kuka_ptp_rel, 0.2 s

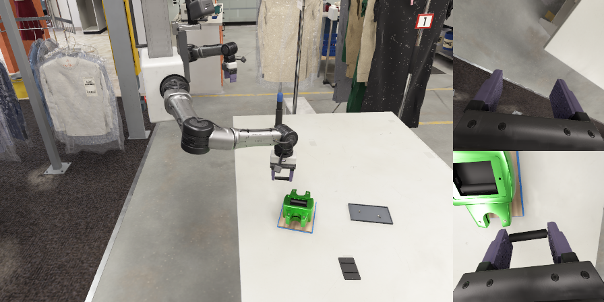R joints 87 90 -98 100 88 -79 123, 392 -579 123, 0 1 -100, -93 38 0, 56. L joints 69 71 -60 126 91 -102 64, 401 341 222, 0 0 -100, 17 -98 0, 74. Torso joints 266. Base. Camera -33 -1605 878, 17 85 -50, 98 -22 -3

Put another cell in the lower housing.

R: PTP_REL {A1 -0.73, A2 -1.38, A3 1.00, A4 -8.28, A5 1.26, A6 -0.37, A7 -4.32}
R: GRIP(49.7)
